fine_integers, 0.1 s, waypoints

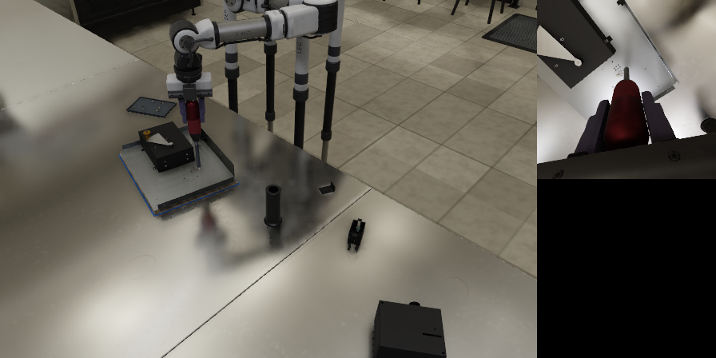R 667 138 192, 1 -1 -100, -64 77 -1, 36. Base. Camera 1429 884 856, -64 -42 -64, -55 83 0
66653,13759,19226,-10723,29449,-158,3567,0,0,0

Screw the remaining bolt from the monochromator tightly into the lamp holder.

66653,13760,19826,-10845,29376,-293,10,-9,-58,0
